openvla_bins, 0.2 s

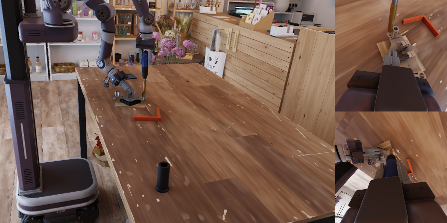R -116 -262 1650, -6 89 44, 98 13 -12, 35. L -203 -113 1741, 69 72 -9, -45 33 -83, 3. Base. Camera 1426, 7 -91 -40

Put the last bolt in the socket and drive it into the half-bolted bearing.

128 129 128 128 128 128 65 128 128 128 128 128 128 18 128 128 128
